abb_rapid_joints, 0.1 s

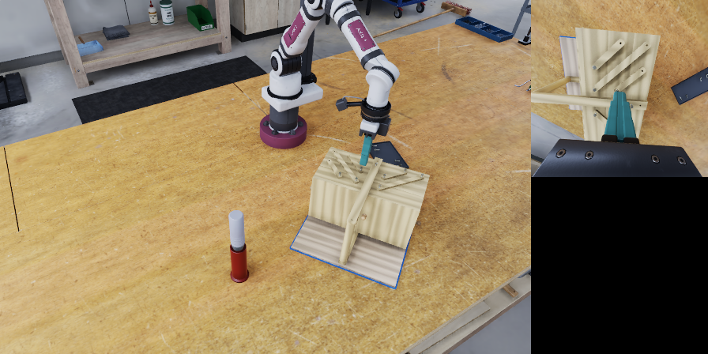R joints 3 27 90 -159 -74 164, 427 -24 199, 0 0 -100, -55 84 0, 0. Camera 1007 -669 880, -64 38 -67, 50 86 1
MoveAbsJ [3.2,27.4,89.8,-159.2,-74.1,164.2], vmax, fine, tool0;
g_MoveTo 0.0;

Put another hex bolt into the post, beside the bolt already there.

MoveAbsJ [-0.2,22.6,93.3,-157.6,-74.0,162.7], vmax, fine, tool0;
g_MoveTo 14.0;
